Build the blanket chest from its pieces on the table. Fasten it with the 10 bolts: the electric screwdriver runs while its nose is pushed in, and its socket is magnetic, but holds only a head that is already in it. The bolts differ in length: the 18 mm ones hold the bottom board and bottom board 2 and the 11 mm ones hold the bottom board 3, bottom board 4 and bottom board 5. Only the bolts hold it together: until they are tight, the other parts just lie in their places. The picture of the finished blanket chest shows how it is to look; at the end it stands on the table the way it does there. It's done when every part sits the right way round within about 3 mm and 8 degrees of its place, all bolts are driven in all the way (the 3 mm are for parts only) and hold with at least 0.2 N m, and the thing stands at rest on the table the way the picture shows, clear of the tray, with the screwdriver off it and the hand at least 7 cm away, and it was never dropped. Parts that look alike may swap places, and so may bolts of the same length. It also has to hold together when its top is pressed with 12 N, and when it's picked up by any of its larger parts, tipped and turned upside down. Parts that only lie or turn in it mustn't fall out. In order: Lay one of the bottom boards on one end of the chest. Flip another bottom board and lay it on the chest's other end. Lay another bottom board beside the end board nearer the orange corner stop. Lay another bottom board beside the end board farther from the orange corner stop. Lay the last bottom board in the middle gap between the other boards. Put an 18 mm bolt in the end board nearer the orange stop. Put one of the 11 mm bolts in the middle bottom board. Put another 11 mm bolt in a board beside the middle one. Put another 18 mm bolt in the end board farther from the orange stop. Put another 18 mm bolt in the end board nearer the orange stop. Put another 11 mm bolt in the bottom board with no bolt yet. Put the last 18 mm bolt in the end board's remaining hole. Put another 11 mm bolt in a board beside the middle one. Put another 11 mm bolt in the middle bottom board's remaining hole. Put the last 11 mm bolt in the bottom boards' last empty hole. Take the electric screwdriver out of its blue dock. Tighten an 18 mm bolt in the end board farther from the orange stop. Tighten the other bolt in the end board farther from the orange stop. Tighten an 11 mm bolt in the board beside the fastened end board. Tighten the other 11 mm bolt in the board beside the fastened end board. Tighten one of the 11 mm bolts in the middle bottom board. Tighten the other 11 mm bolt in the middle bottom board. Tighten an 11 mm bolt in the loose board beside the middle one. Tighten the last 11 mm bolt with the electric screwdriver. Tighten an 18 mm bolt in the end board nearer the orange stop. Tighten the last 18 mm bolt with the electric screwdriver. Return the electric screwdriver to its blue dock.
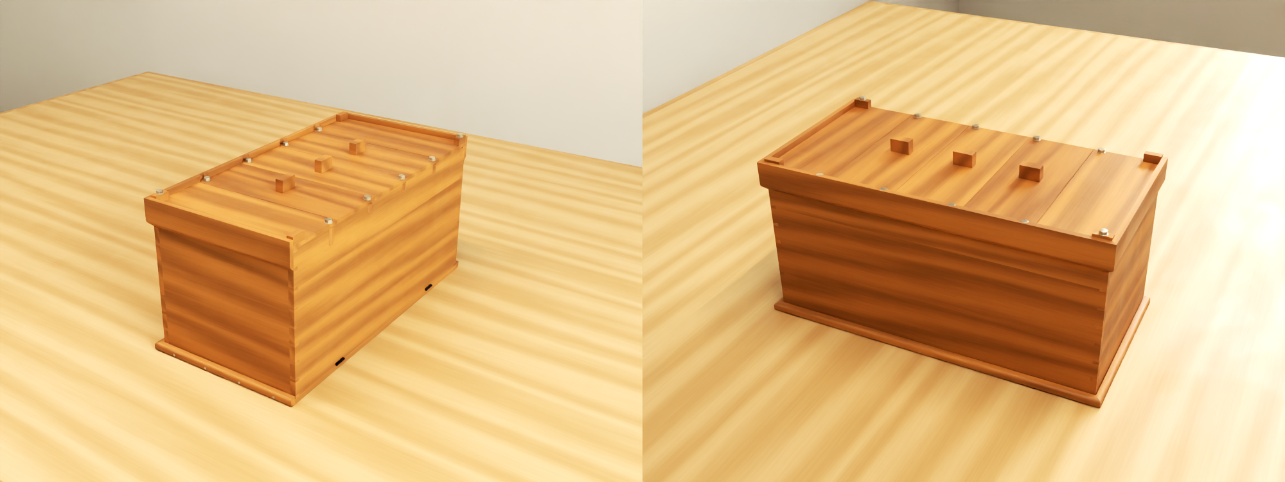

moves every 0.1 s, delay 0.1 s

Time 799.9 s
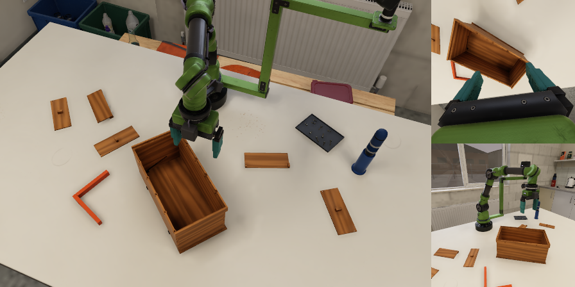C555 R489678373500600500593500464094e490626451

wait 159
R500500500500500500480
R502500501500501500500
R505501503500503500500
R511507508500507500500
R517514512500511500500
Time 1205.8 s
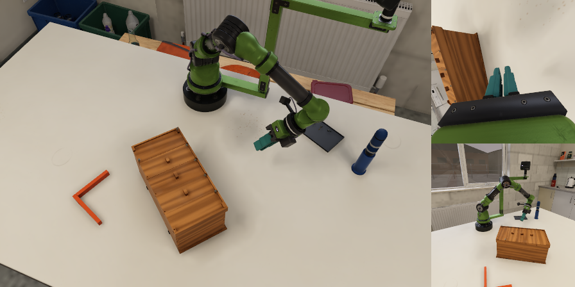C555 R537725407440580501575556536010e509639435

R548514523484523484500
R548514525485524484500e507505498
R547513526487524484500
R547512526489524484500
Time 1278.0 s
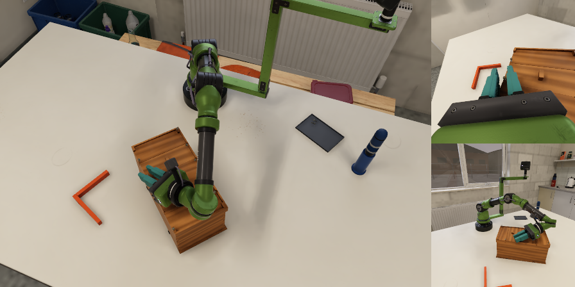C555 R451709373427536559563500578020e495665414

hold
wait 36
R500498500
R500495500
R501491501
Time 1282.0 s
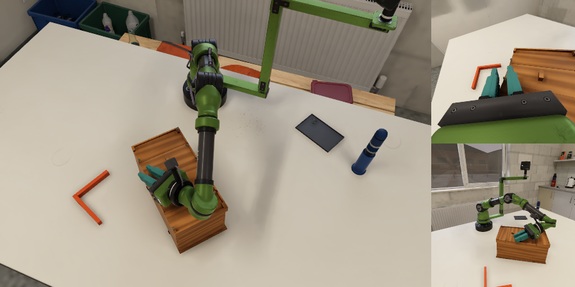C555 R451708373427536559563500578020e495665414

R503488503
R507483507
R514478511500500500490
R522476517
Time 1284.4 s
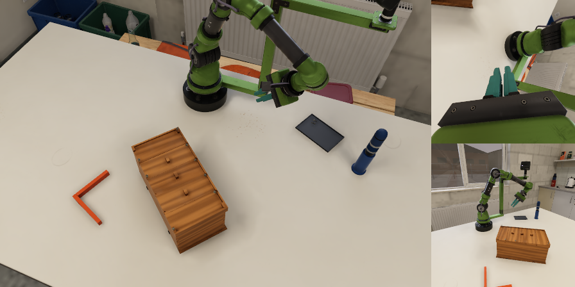C555 R535695434451578540461440570010e508625459

R543507522505476479500
R543511521504476480500e502500501
R543515520503476481500
R541521518502475482500e506504492
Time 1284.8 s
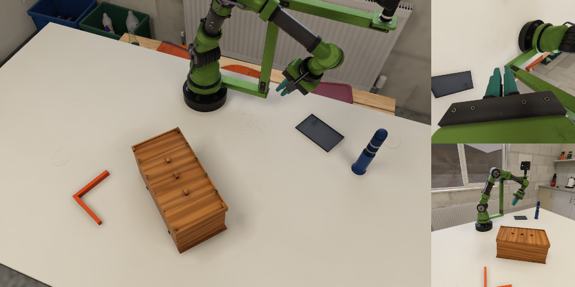C555 R554699443464588530423453544010e509624461

R540527517501475483500
R537532515500476484500e510508486
R534535514500476485500
R530538510499476486500
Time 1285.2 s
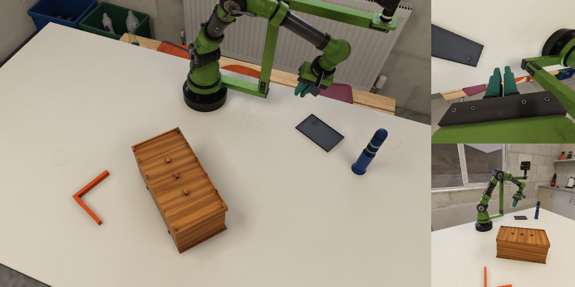C555 R571711451477595520404475509010e513627457

R528541508497476487500e514516480
R527544505497477488500
R525544502497478489500e518521479
R520540500496481491500e516522479
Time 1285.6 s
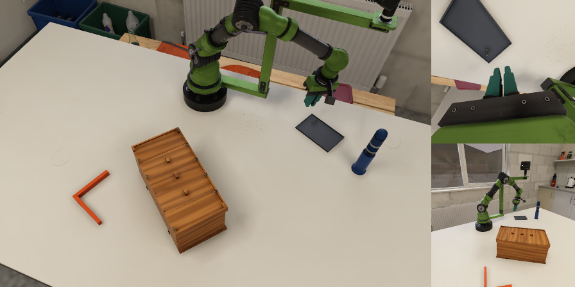C555 R584729455489599512404493474010e520634449

R515534498497486493500
R510524496498491495500
R505515496
R502508498499499499500
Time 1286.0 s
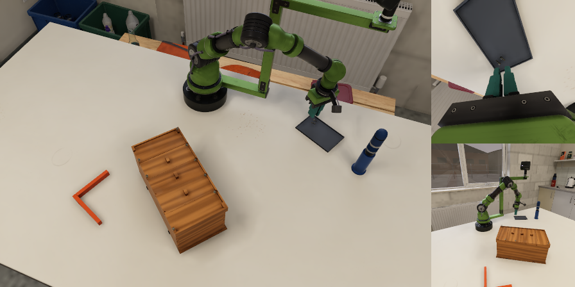C555 R590742455497600507410500456010e527642442

hold
R499500499
hold
hold
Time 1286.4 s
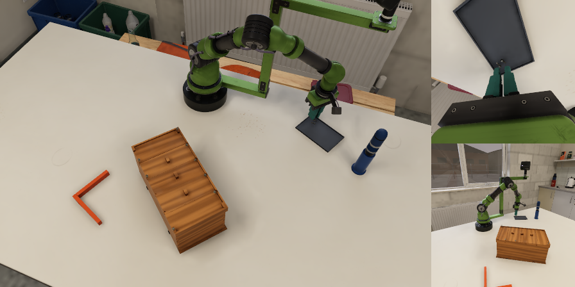C555 R590743454497600506410500456010e527643442

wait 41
R501501498500499500500
R502503494500498500500
R504505490500498500500
R505507487500497500500
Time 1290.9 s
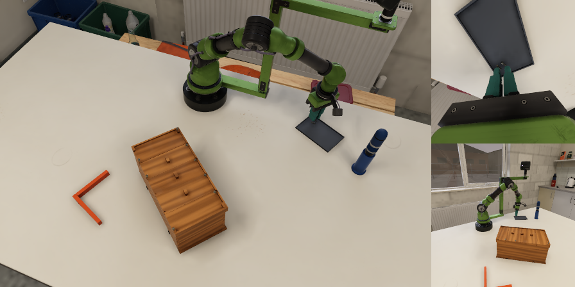C555 R591744452497600506411500454010e528643441

R505509488500497500500e504512490
R504509491500498500500
R503508495e502510491
R501507498
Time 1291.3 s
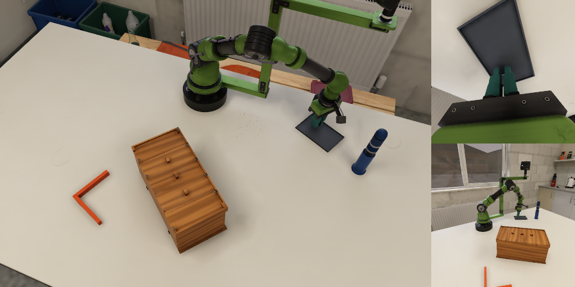C555 R593747448496600506413500451010e529648438

R500505499
R500503500
hold
R500501500500500500490
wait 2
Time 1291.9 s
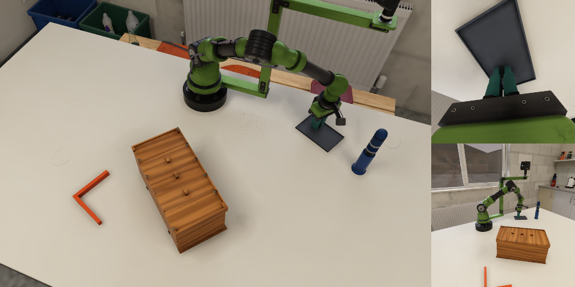C555 R593749447497600506413500451010e530650436

hold
hold
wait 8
R500500501
R500498500
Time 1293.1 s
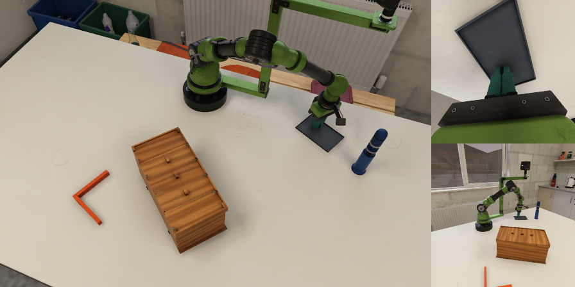C555 R593749447497600506413500451006e530650436

R499495499
R499494496
R499499496
R499504497
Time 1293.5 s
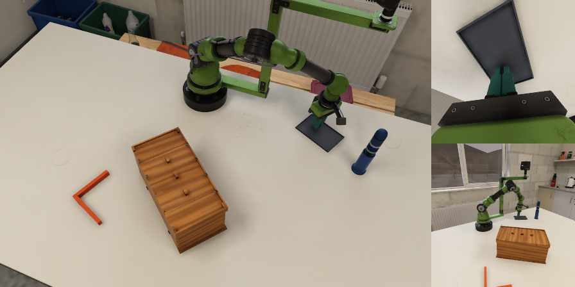C555 R592747446497600506413500451006e529649436

R499505498
R499503499500500500514
R500502500500500500506
hold
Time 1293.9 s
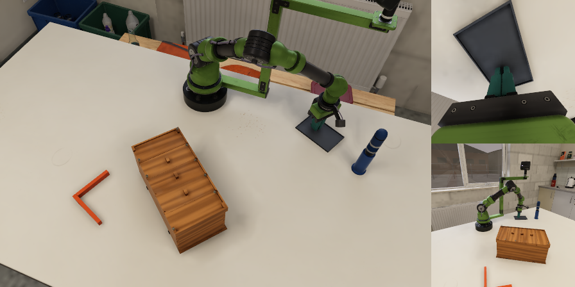C555 R592749446497600506413500451007e529650435

hold
hold
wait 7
R500500500
R500498500
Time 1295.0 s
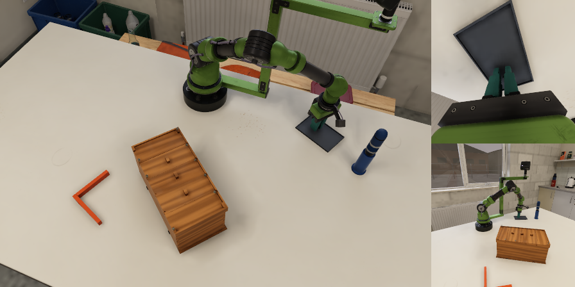C555 R592749446497600506413500451012e529650435

R499495501500498500503
R497491504500494500503
R495490507500490500503
R492490510500485500503
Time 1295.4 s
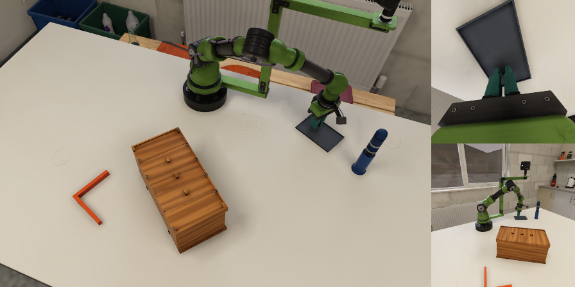C555 R591746447496600506416500446015e528648436

R491491511500482500495
R492493510500485500500
R495496506500490500500
R497499503500495500505
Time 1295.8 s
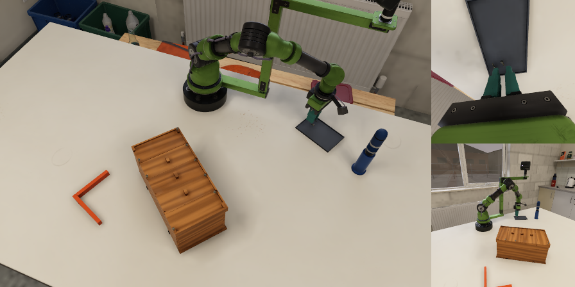C555 R588743451495600505430500428015e525645437

R499500501
hold
hold
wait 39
R501500499500499500500
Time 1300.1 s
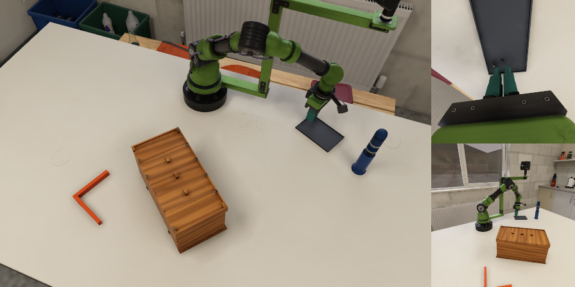C555 R587743452495600504432500427010e525644438

R503501497500497500500
R506504495500494501500
R510507492500490500500
R511508491500488500500
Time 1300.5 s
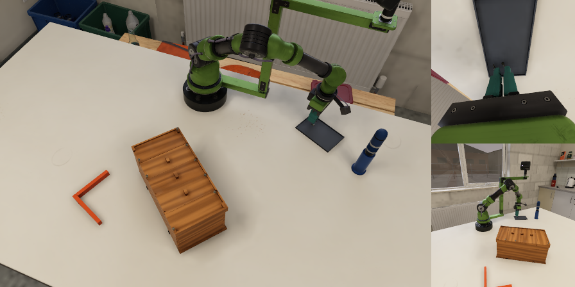C555 R589744450494600504437500422010e526646437

R509509491500490500500
R507509493500493500500
R504508497500496500500
R502506500
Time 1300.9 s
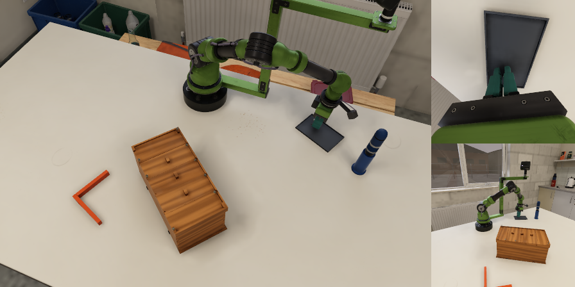C555 R593748447493600504448500414010e530651435

R501504500
R500502500
R500502499500500500490
hold
hold
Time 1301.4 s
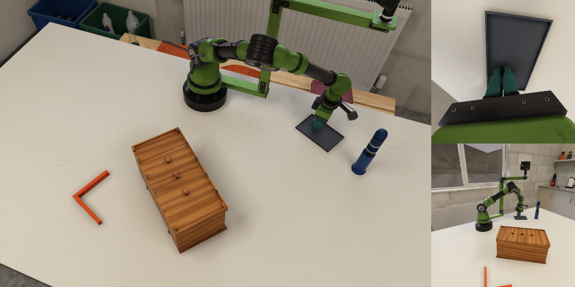C555 R593749447493600504449500414010e531652435

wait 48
R499501500
R499500500
R499497500
R500492500
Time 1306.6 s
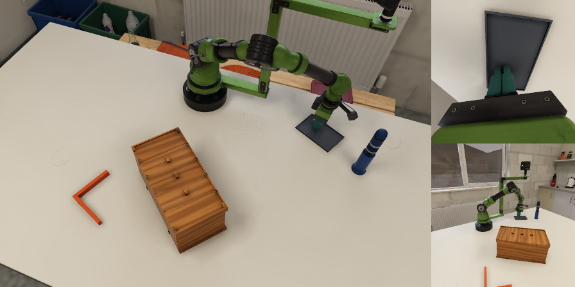C555 R593749447493600504449500414006e531652435

R499487500
R495482499500503500500e490491501
R491476497499506501500
R486469494498509502500
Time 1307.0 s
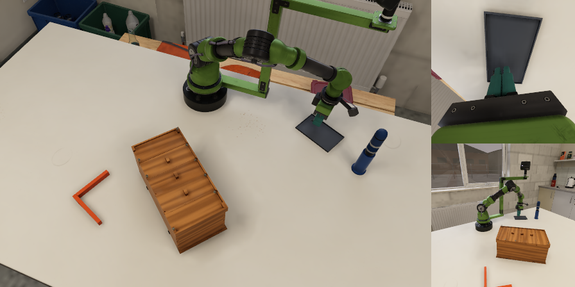C555 R592742446494600503446499416006e528649435

R481464491497511504500
R477461486495513506500
R474460481493514507500
R473462477493514507500
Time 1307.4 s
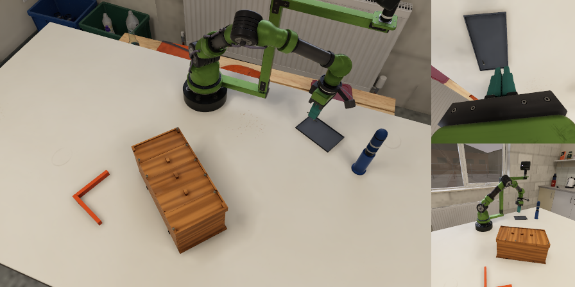C555 R583726441488599498432491427006e520639441

R473464473493514507500
R473468469492514507500
R472473465491514507500
R471478463491514506500
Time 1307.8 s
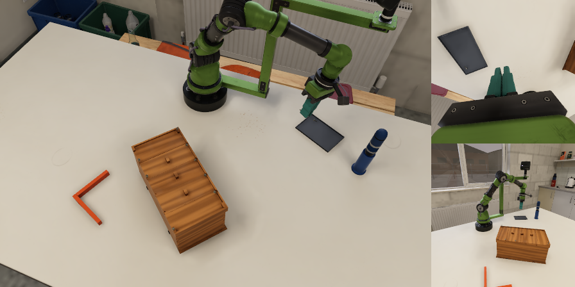C555 R571711429477597491420476445006e512631448

R469482461491514505500
R468487461490513505500
R467492461490513506500
R466495461490513505500
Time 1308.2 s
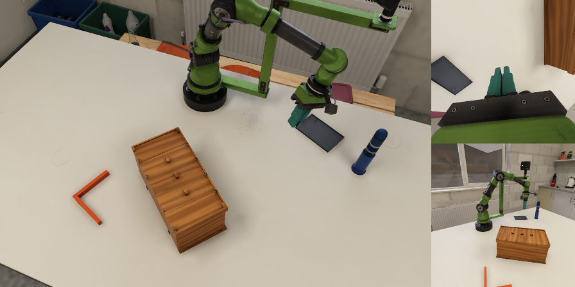C555 R557704411467593483413463467006e508628451

R465496461489513505500
R464497461488513505500
R463497463488513504500
R462497464487513503500
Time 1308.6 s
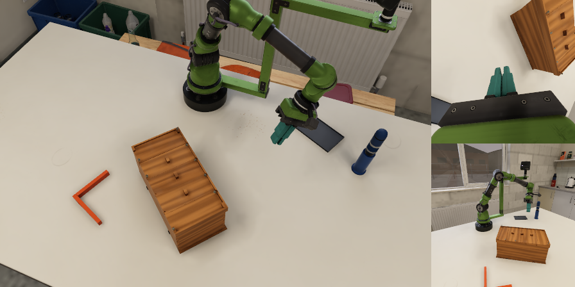C555 R542702394456587476412453492006e506628450

R461496465486513504500
R459496467486513504500e491501495
R458496468485512503500
R456496470485512503500
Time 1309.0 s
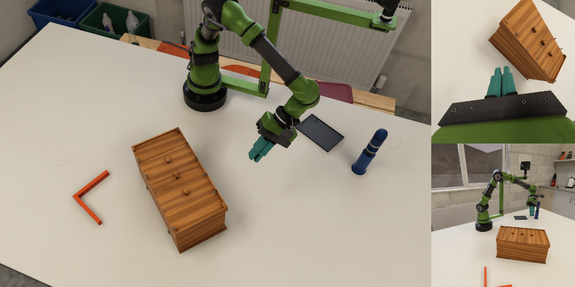C555 R524700379447579468415451520006e503628448

R456495471484512503500
R455495472483512502500
R455495473482512502500
R454494476482512502500
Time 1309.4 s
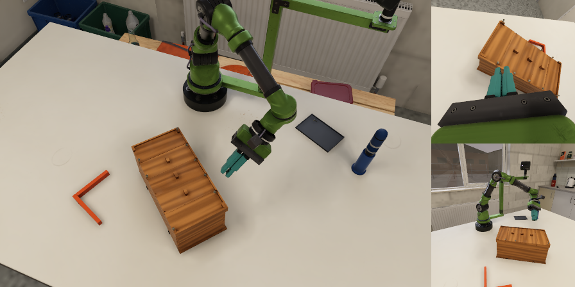C555 R504698366438568461423456547006e499629447

R453495479481511502500
R452496481480510501500
R451497484479510501500
R453501486478510501500
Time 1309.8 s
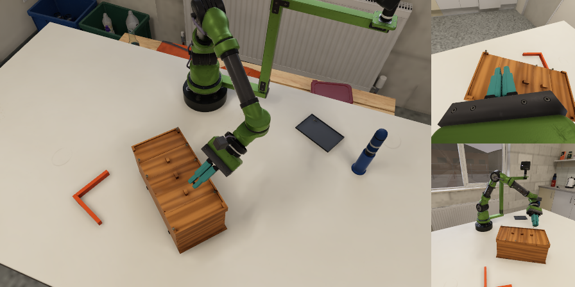C555 R483696356429554454434472570006e495629445

R457507488479509501500e489506490
R465512491482507500500
R476515494486505500500
R487515497491503500500
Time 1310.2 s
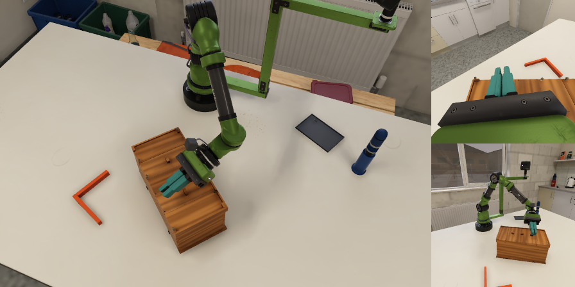C555 R466700352423539450443494582006e491631441

R494512499495502500500
R499506500
hold
hold
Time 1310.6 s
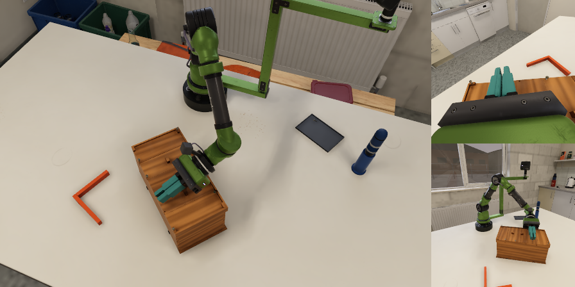C555 R463704351422536449445500584006e491634438

hold
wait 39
R499500501
R497501503
R494501507
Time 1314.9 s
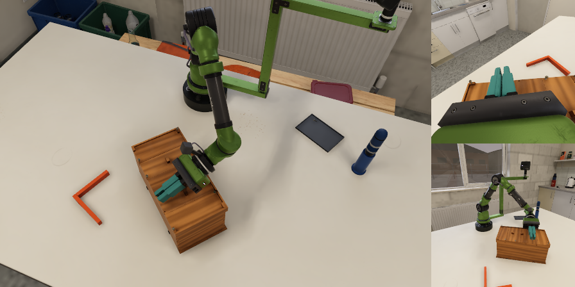C555 R463704351422536449445500584006e491634438

R491502511
R490502513
R491503511
R494504508
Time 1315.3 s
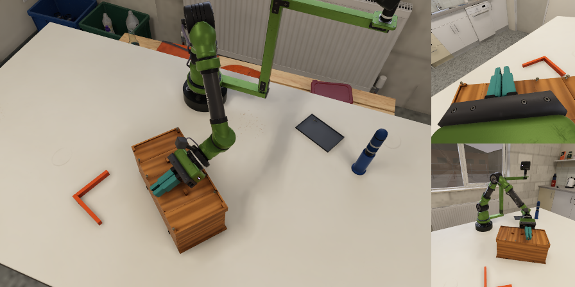C555 R460705356422536449445500584006e490632440

R497505504
R499504501
R500503500
R501502500
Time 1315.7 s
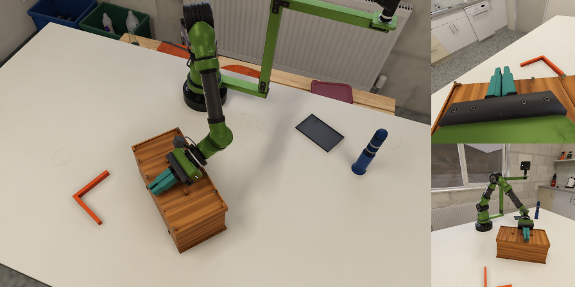C555 R458707358422536449445500584006e489632441

R501502500
R501501501
R500501501
hold
